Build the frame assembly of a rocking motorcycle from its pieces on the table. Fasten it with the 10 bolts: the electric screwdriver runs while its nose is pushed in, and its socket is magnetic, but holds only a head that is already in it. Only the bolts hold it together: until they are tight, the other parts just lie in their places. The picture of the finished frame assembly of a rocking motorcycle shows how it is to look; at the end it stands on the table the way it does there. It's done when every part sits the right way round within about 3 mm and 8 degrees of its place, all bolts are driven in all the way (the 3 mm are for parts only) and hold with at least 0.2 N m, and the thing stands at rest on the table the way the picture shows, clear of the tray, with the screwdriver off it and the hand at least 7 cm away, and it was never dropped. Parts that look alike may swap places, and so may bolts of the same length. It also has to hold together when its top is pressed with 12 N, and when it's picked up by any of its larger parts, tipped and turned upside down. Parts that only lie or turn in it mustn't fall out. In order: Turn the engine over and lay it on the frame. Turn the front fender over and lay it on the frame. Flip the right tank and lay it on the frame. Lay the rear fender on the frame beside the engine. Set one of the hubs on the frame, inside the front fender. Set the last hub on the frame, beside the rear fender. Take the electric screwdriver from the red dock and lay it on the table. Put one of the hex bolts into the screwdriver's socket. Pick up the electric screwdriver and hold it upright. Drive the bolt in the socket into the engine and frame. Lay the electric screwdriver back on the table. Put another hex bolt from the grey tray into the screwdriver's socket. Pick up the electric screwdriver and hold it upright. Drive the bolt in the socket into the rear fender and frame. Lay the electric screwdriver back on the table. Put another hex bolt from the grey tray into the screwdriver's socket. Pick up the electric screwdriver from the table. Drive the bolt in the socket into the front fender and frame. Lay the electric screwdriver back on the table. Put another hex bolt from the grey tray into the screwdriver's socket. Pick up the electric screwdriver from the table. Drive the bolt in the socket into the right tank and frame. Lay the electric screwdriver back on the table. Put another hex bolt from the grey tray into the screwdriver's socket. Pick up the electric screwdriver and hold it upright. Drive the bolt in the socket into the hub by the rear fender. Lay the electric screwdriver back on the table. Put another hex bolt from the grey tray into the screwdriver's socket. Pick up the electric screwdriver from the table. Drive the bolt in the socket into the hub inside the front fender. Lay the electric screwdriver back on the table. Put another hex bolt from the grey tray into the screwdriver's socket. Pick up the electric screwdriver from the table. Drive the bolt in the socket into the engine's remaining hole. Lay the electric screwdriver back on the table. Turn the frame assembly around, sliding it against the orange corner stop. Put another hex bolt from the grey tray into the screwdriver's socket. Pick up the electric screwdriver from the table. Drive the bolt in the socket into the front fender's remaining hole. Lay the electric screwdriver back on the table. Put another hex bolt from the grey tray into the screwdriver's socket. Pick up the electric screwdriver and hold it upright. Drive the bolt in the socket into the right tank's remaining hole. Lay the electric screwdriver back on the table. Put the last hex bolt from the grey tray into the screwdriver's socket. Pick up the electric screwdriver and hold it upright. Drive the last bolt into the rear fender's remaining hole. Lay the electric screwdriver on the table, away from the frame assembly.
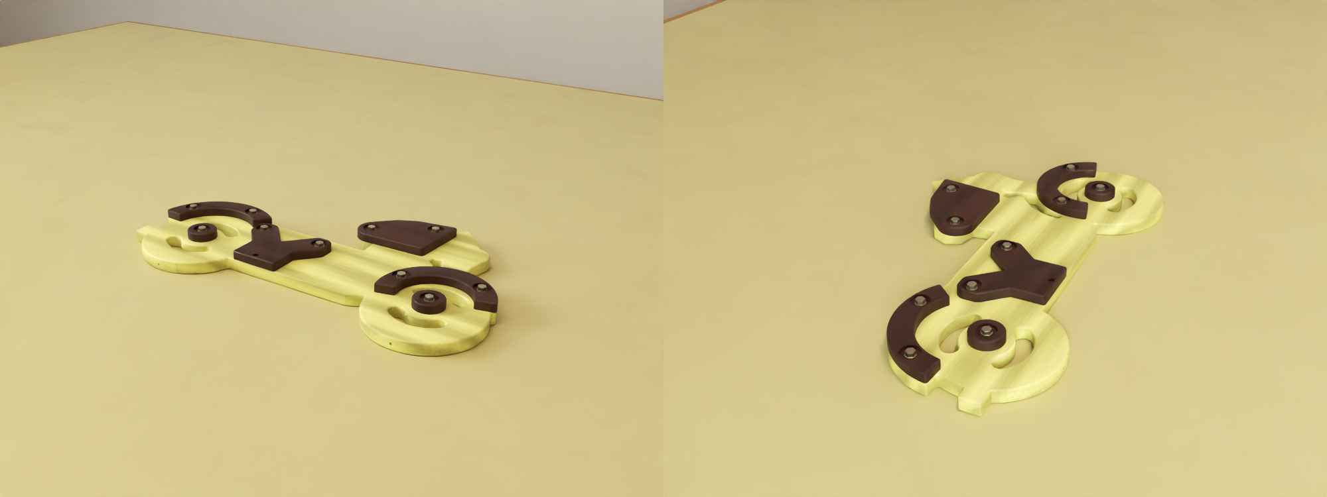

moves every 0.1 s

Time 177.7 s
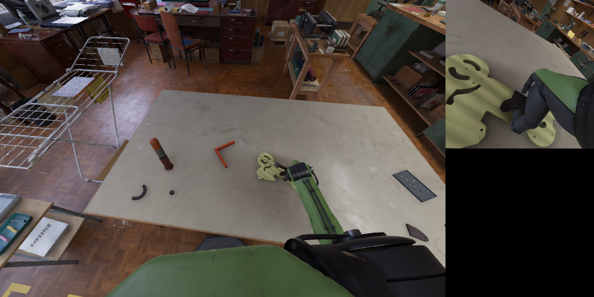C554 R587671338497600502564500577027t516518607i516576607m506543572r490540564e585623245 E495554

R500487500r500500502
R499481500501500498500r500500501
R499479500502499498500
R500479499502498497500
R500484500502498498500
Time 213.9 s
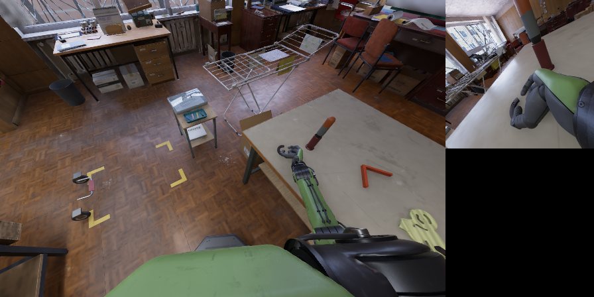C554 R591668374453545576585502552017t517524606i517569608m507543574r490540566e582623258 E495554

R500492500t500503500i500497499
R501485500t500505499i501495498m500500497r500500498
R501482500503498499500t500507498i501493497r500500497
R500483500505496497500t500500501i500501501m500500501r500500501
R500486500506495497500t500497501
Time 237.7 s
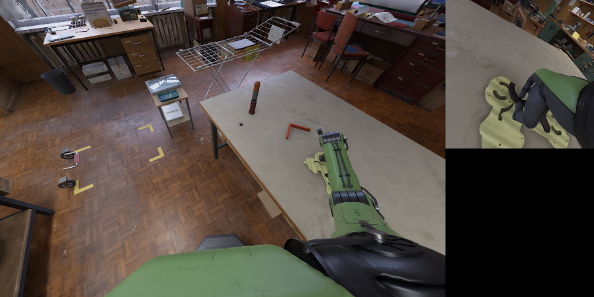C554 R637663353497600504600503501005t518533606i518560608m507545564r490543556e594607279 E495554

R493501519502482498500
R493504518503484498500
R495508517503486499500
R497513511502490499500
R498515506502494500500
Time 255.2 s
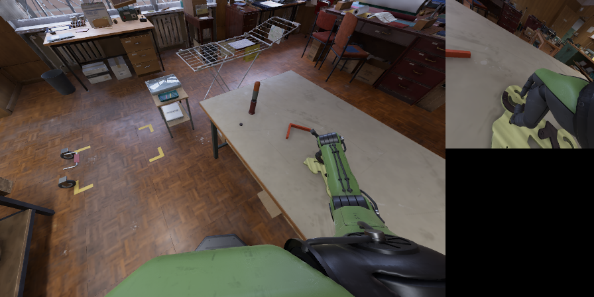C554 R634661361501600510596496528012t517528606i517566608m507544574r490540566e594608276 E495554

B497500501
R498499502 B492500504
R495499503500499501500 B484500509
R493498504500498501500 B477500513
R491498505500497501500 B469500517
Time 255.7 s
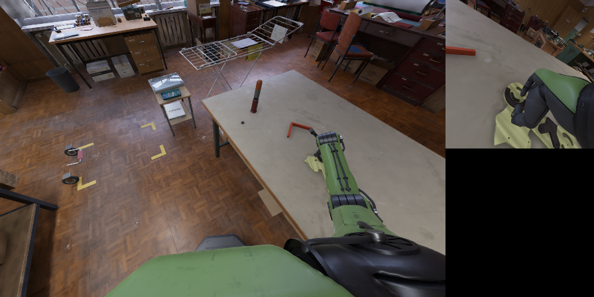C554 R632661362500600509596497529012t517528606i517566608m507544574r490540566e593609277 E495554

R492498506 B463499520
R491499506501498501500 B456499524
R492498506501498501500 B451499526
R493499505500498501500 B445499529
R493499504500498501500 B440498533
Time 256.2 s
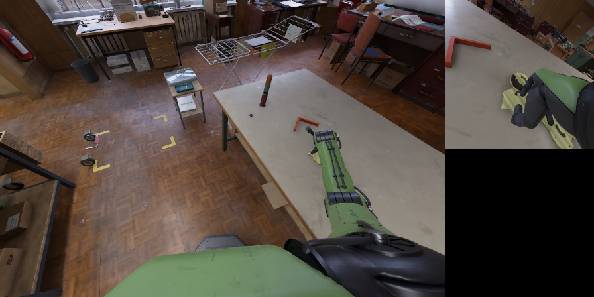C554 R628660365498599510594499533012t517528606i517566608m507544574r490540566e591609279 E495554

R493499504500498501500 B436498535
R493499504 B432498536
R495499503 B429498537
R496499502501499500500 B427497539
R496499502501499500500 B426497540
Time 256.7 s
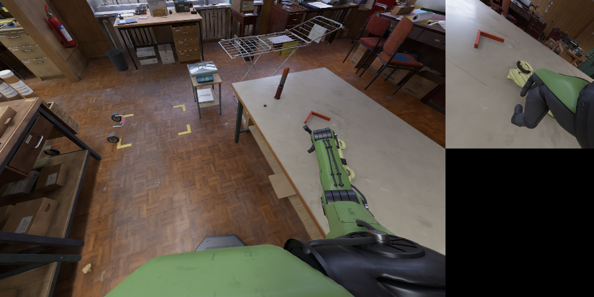C554 R625660367496599510594500535012t517528606i517566608m507544574r490540566e589609281 E495554

R497501502500499500500 B424497540
B424497539
B426497539
B427497538
R501500500 B428497537
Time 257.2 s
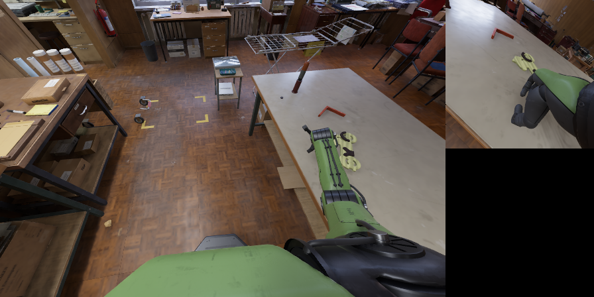C554 R624660368496599510593500536012t517528606i517566608m507544574r490540566e589609281 E495554

R502500499500501500500 B432498535
R503500498 B436498533
R504501498500501500500 B440498532
R504501499 B444498530
R505501497500501499500 B450498526
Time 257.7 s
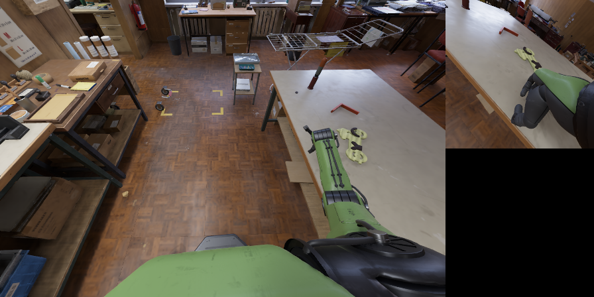C554 R626660367497599510594499534012t517528606i517566608m507544574r490540566e590609280 E495554

R507501495500502499500 B456499523
R508501495499502499500 B462499519
R509501495499502499500 B469499516
R507501496500502499500 B476499513
R508501495500502499500 B484499508
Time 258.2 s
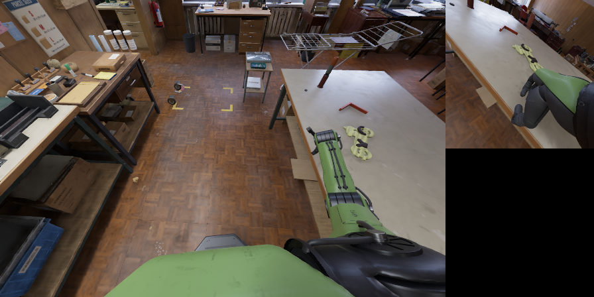C554 R630660364499599510595498532012t517528606i517566608m507544574r490540566e591609278 E495554

R508501494499502499500 B491499504
R509502493499503499500 B497499498
R512502491500504499500 B500499486
R518502485500505498500 B501499475
R519502483499505497500 B500499473
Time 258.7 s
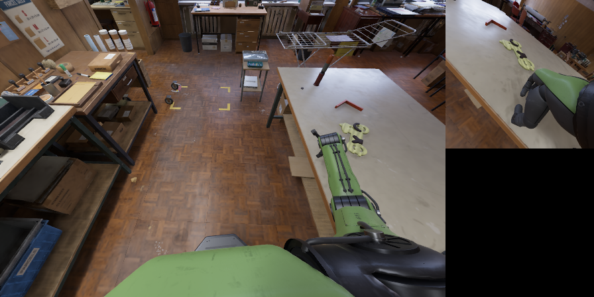C554 R635661360501600510596496526012t517528606i517566608m507544574r490540566e595608274 E495554

B500499484
R496499503500499500500
R485498514501496501500
R484497514500496502500
R491498507500498501500
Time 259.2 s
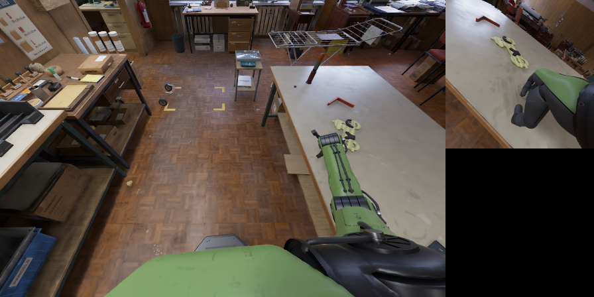C554 R635661360501600509596496527012t517528606i517566608m507544574r490540566e594608276 E495554

hold
hold
hold
hold
R500500500
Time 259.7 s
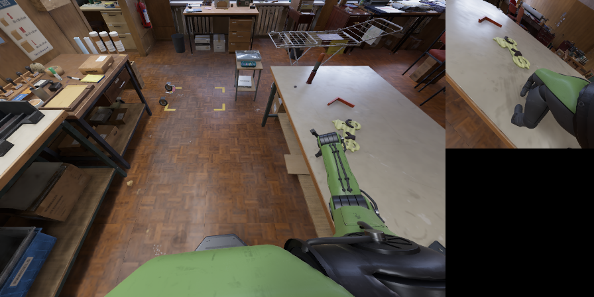C554 R634661361501600510596497527012t517528606i517566608m507544574r490540566e593608277 E495554

hold
B500500500
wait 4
R501500499500499499500t499493502i499507500
R505501497499495497500t498489502i498513501
R509502495498492495500
R512503492498489493500t499493500
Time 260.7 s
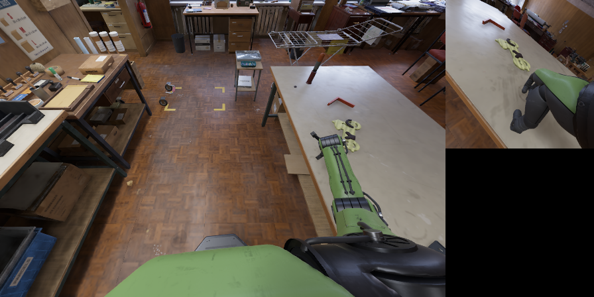C554 R637661359505600508593493535029t516517608i516578609m507544574r490540566e595608275 E495554

R514503490498486491500
R514503489498484490500
R513502489497484491500
R512501490497485491500
R512501489497485491500
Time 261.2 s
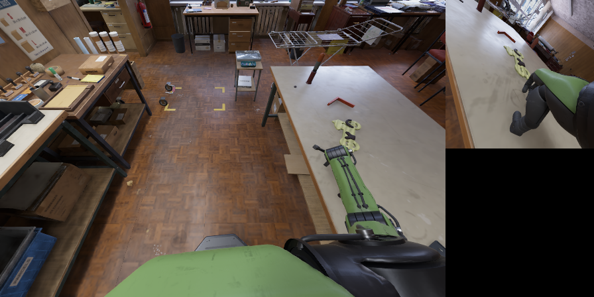C554 R644662354520598507578480560032t516515608i516579609m507544574r490540566e600608265 E495554

R511501489498484490500
R510500489498484491500
R509499489497484491500
R509499489497484491500
R508500489497484491500
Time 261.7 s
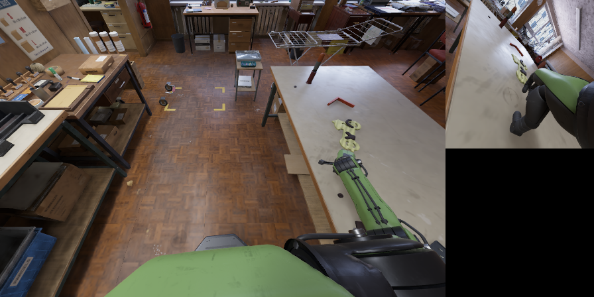C554 R650662348534593510552472580032t516515608i516579609m507544574r490540566e607605255 E495554

R508500489497484491500
R507500489497484492500
R507499488497484492500
R507500488497484492500
R506500487497483493500
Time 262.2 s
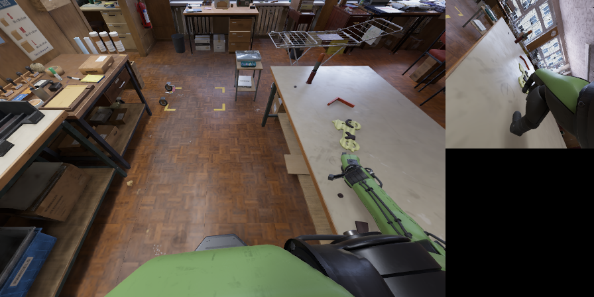C554 R654662342544588517522471593032t516515608i516579609m507544574r490540566e613599247 E495554

R506501487497483493500
R506501487497483493500
R505501487498483494500
R505501486498483495500
R505501485498482495500
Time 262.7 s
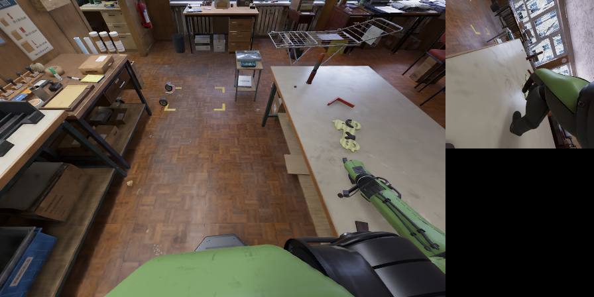C554 R657662336547584528489475596032t516515608i516579609m507544574r490540566e618592241 E495554

R505500485498482495500
R504500484499482496500
R504500482499482496500
R504500480499482496500
R503500478499482495500
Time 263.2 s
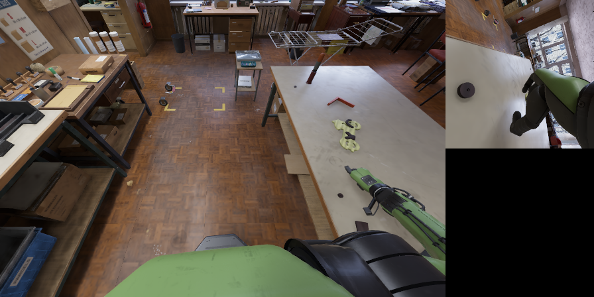C554 R660662327543580541456478587032t516515608i516579609m507544574r490540566e621586238 E495554

R502500476500482495500
R501500475501482495500
R501500473501483495500
R500501471501483494500
R498500469501483494500
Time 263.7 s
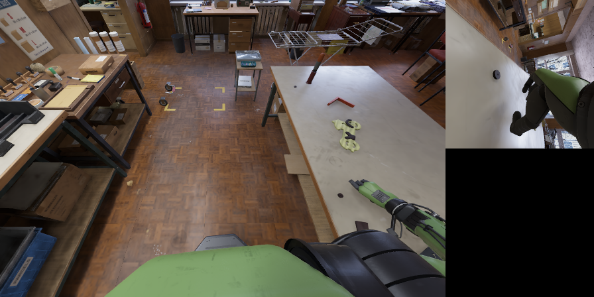C554 R660663313535576555429483568032t516515608i516579609m507544574r490540566e622584236 E495554

R496501467502483494500
R495501465503483493500
R493501463503482493500
R491500460504483494500
R489501458504484495500
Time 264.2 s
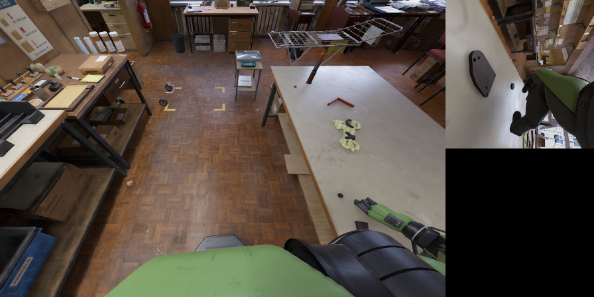C554 R657663294524568569410489542032t516515608i516579609m507544574r490540566e622583231 E495554

R488502457505485495500
R488503461505488495500
R490508471504494496500
R493510483502498497500
R496507493
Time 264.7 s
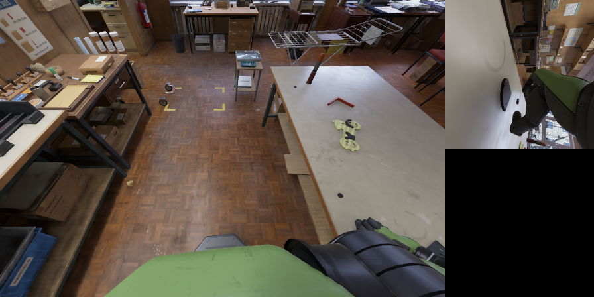C554 R652666279519562576404494528032t516515608i516579609m507544574r490540566e619586224 E495554

hold
hold
hold
R500499500500500500500
hold
hold
hold
hold
R500500500
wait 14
R499504498500501499500
R497512494500503498500
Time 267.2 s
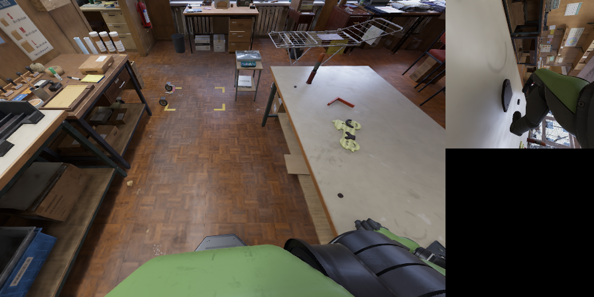C554 R652667279520562576404495529032t516515608i516579609m507544574r490540566e619586224 E495554

R495517493499504498500
R496517495499505497500
R499512498
R500506499500502499500
hold
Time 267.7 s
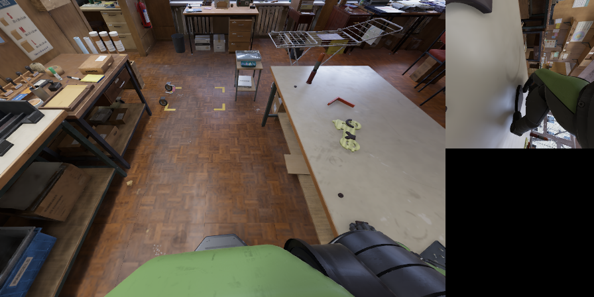C554 R651673277526561574406498535031t515515607i516579609m507544574r490540566e617590221 E495554

hold
Rt501501500i500499500
Rt501503500i500496499m500500499r500500499
Rt502506500i501494499m500500497r500500497
Rt502507499i501493498
Rt502509498i501493498m500500497r500500497
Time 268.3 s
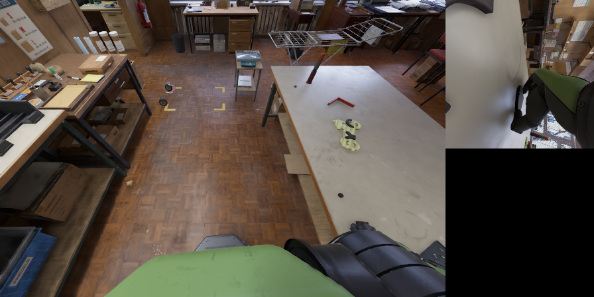C554 R651673277526562574406498535025t515519607i516574608m507544571r490540563e617590221 E495554

Rt502499499i500502500m500500503r500500503
Rt501501499i500498500r500500503
Rt501504499i501495499m500500501r500501500
Rt500507499i501491498m500500497r500500497
Rt501506499r500500497
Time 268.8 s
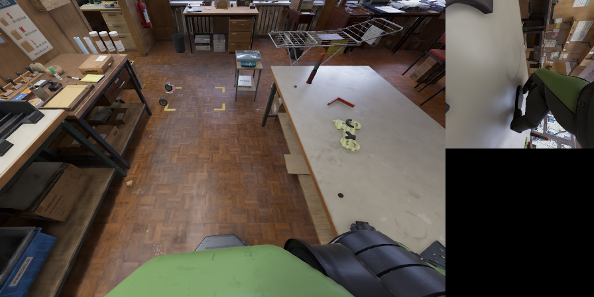C554 R651673277526562574406498535025t516519607i516574608m507544572r490541564e617590221 E495554

Rt501507499m500500497r500500497
Rt501507498m500500497r500500497
Rm500500497
Rm500500497r500501497
Rm500500497
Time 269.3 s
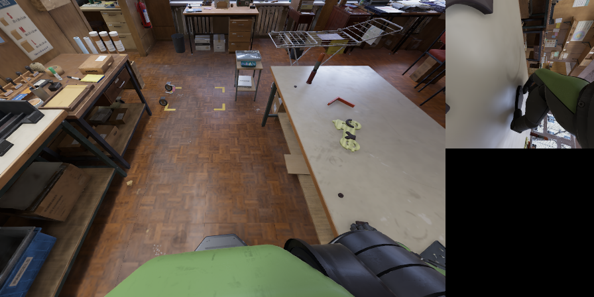C554 R651673277526562574406498535025t516519607i516573608m507544567r490541559e617590221 E495554

Rm500500497r500501497
Rm500500497r500501498
R499499500499500500500m500501498
R499496500499500503500r500501499
R499493499498500506500m500501499
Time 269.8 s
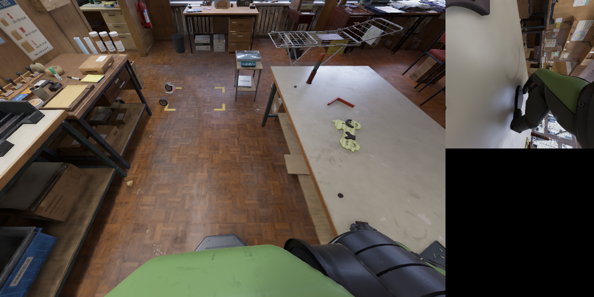C554 R651673277526563574406497535025t516519607i516573608m507545563r490543556e617589221 E495554

R499492499496502510500
R499492498495504512500
R499493498494506514500t500507498
R500494498493507514500
R499495499492507515500
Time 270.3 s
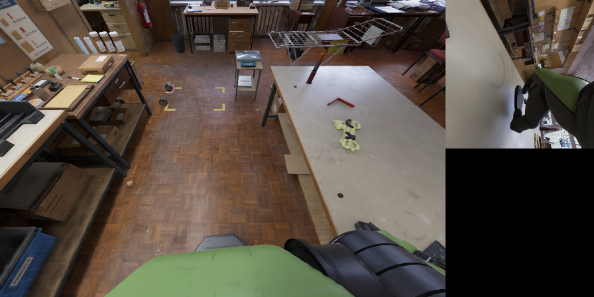C554 R650670275517573566411483542025t516519607i516573608m507545563r490543556e619587222 E495554

R499495498492507515500
R499495498493508515500
R499496498493508514500
R498496499493508514500
R498496499492508514500
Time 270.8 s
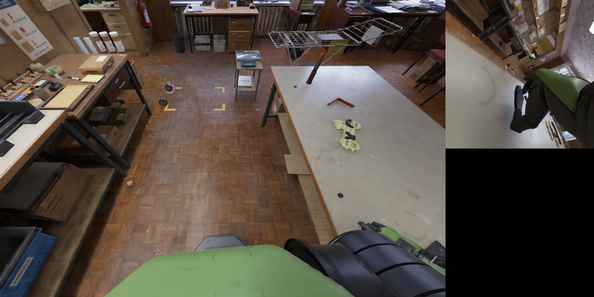C554 R649668274503585553426466559025t516519607i516573608m507545563r490543556e619585223 E495554

R499496499492508514500
R499496499492509514500
R498497499493509514500
R498497500493509514500i502492497
R499498500493509513500
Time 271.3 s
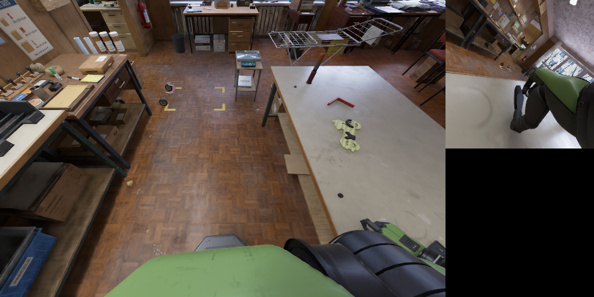C554 R648666273489590542444460573025t516519607i516573608m507545563r490543556e620585224 E495554

R499498500493509513500t501507498i501493498
R499498500493510514500t501505499i500496500
R500500500501499498500t501504500
Rt500503500i500497500
Rt501504500i501496500
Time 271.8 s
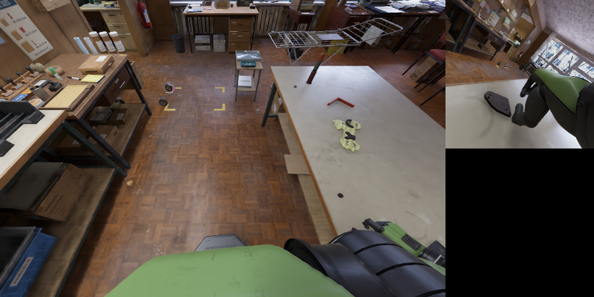C554 R648666273483591537454459579009t517530605i518563605m507545563r490543556e620585224 E495554

Rt501504500i501496500
Rt501504499i501496500
Rt500504499i500496500
Rt500504499i500496499
Rt500504499i500496499
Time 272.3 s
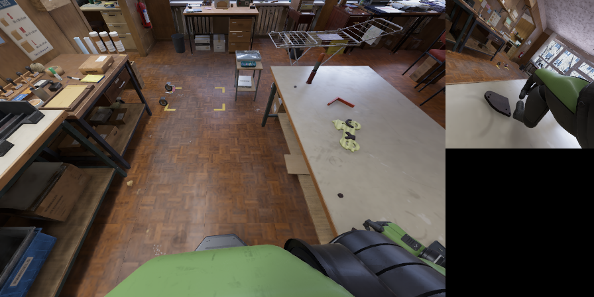C554 R648666273483591538454459579000t518536604i519556605m507545563r490543556e620585224 E495554

Rt500504500i500496500
Rt500503500i500497500
Rt500503500i500497500
Rt500503499i500497499
Rt500504499i500496499
Ri501496499
Rt501504499
Ri501496499
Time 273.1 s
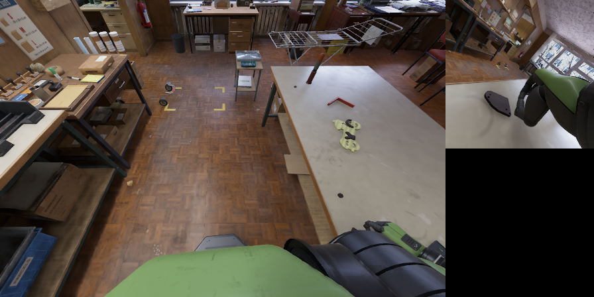C554 R648666273483591538454459579000t518540605i520551606m507545562r490543556e620585224 E495554

Rt501505498
Ri500495498
hold
Rt501506498
Rt501506497
hold
Rt501506497i501495497
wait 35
R500499500
R500495500500499501500t500498502i500503500m500500502r500499502
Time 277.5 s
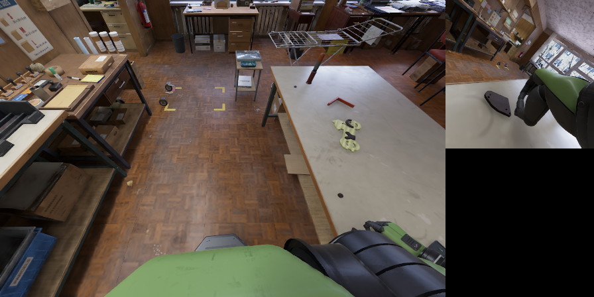C554 R648666273483591538454459579000t518541606i519551607m507545562r490543556e620585224 E495554

R500489501500497503500t498486504i498515502m500498506r500499505
R500486501500496503500t498477503i497525502m500499507r500497507
R500486501501496503500t497478500i497520501m499500506r500498507
R500491500t499487499i498514500m499500506r500499505
Rr500500503
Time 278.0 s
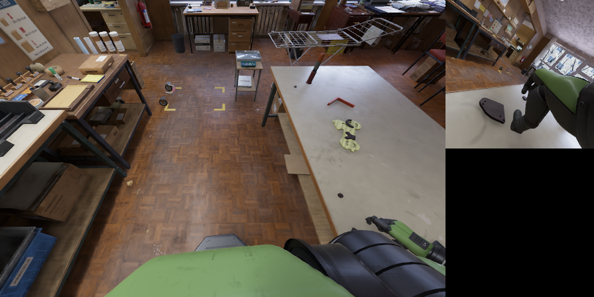C554 R648660273477590537452456576028t515517608i516576609m506544571r490540564e621583226 E495554

R499499500500500501500t501498500
hold
hold
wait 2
B500500499
R501500497 B500500491
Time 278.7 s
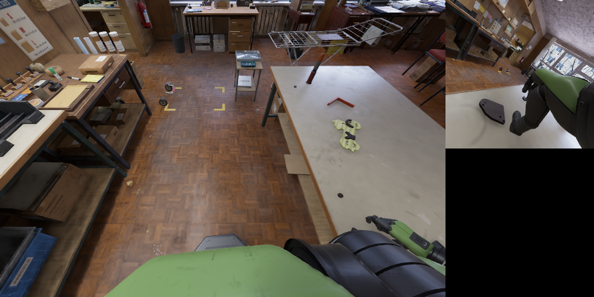C554 R648660273476590537452456576031t516515608i516579609m506544574r490540566e621583226 E495554

R505501488500502500500 B500500476
R509501475500505500500 B500500458
R512501465500506500500 B500500444
R510500464500507500500 B500500434
R507500471500506500500 B500500430
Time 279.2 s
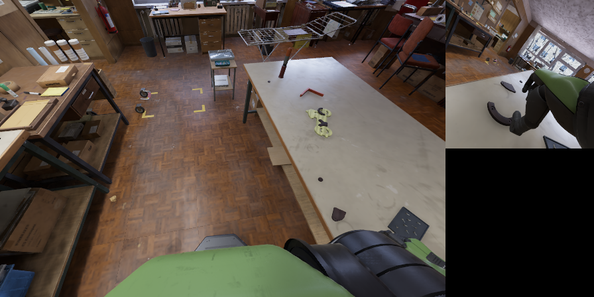C554 R653661260480590539460456580031t516515608i516579609m506544574r490540566e618587227 E495554

R504500482500504500500 B500500431
R501500494500501500500 B500500438
R499500506500498500500 B500500448
R497500517500496500500 B500500463
R493500527500495500500 B500500480
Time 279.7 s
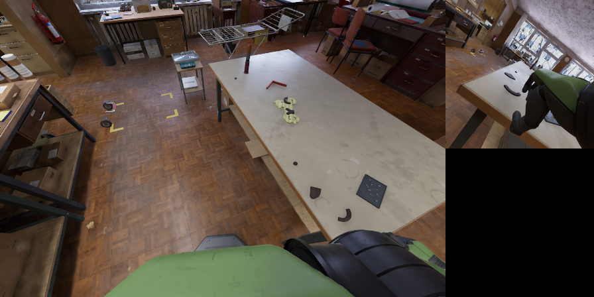C554 R653660260480590539459456580031t516515608i516579609m506544574r490540566e618587224 E495554

R489499535500494500500
R488499535500494500500
R491498525500495499500
R495499513
R498499505500499500500
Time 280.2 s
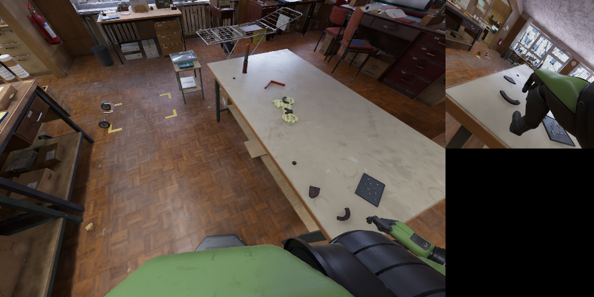C554 R648660273477590537452456576031t516515608i516579609m506544574r490540566e621583226 E495554

hold
R499500500
hold
hold
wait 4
R499500502500499499500
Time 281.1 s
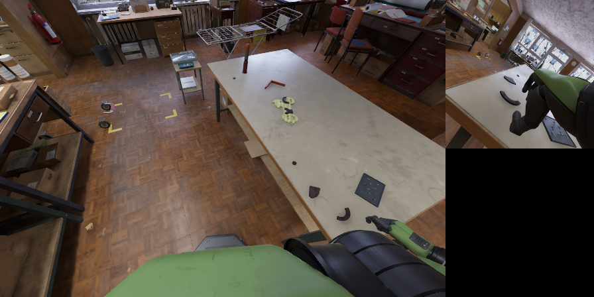C554 R648660273477590537452456576031t516515608i516579609m506544574r490540566e621583226 E495554

R497500508502497497500
R495500514503495495500
R492501521504493492500
R490502525505491489500
R488502527507490488500
